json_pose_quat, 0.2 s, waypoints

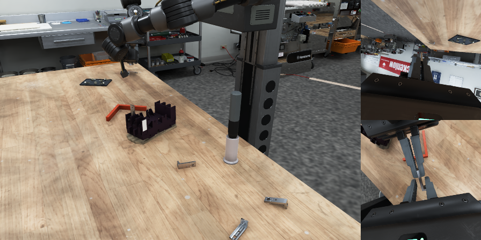R 489 -144 182, 27 39 -88, 84 -55 1, 22. L 506 -119 190, -48 -74 -47, 83 -55 1, 4. Base. Camera 889 1140 540, -40 -80 -44, -89 45 -1
{"right": {"position": [0.489, -0.144, 0.182], "rotation": [0.110, -0.852, -0.463, -0.217], "gripper": 0.022}, "left": {"position": [0.506, -0.119, 0.190], "rotation": [0.248, 0.757, 0.402, -0.452], "gripper": 0.004}, "base": [0.000, 0.000, 0.000]}

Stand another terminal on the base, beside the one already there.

{"right": {"position": [0.487, -0.148, 0.192], "rotation": [0.109, -0.856, -0.457, -0.215]}, "left": {"position": [0.506, -0.119, 0.191], "gripper": 0.000}}
